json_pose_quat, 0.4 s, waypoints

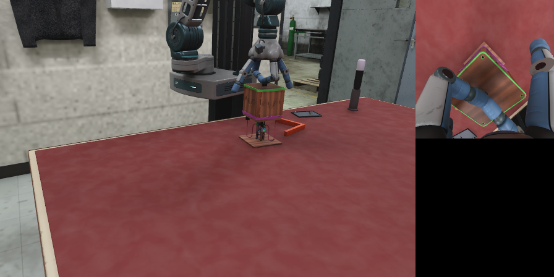R 185 454 952, 0 0 -100, -38 -92 0, 0, tips 0 -7 126, 105 0 152, 0 6 126, -105 0 152. Base. Camera 1063 1078 1169, -66 -66 -36, -71 70 2
{"arm": {"position": [0.185, 0.454, 0.952], "rotation": [0.001, -0.981, 0.195, -0.001], "gripper": 0.000, "thumb": [0.000, -0.007, 0.126], "index": [0.105, 0.000, 0.152], "middle": [0.000, 0.006, 0.126], "ring": [-0.105, 0.000, 0.152]}, "base": [0.000, 0.000, 0.000]}

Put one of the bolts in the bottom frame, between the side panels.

{"arm": {"position": [0.185, 0.454, 0.951], "gripper": 0.007, "thumb": [0.000, -0.014, 0.127], "index": [0.109, 0.000, 0.149], "middle": [0.000, 0.013, 0.127], "ring": [-0.109, 0.000, 0.149]}}
